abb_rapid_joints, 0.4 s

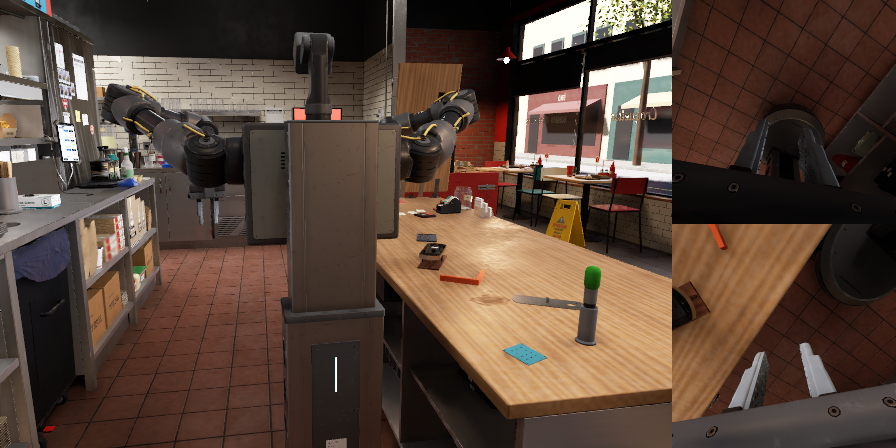R joints 121 43 -120 122 -71 14 119, 450 -298 997, 0 1 -100, -73 68 0, 36. L joints 120 43 -120 123 -71 14 2, 449 299 996, 0 0 -100, 27 -96 0, 35. Torso joints 722. Base. Camera -1065 169 1272, 96 -18 -19, -19 -98 0
T_ROB_R: MoveAbsJ [120.6,42.6,-120.2,122.3,-70.7,14.3,119.2], vmax, fine, tool0;
T_ROB_R: g_MoveTo 36.4;
T_ROB_L: MoveAbsJ [120.5,42.9,-120.1,122.7,-71.3,13.9,1.7], vmax, fine, tool0;
T_ROB_L: g_MoveTo 35.0;
Set_torso [722.0];
Set_base [0.0,0.0,0.0];

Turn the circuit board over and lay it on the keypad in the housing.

T_ROB_R: MoveAbsJ [120.5,42.8,-120.3,122.0,-70.8,14.4,118.6], vmax, fine, tool0;
T_ROB_L: MoveAbsJ [120.2,42.4,-120.1,121.9,-71.2,14.1,1.4], vmax, fine, tool0;
Set_base [-20.9,0.0,0.1];
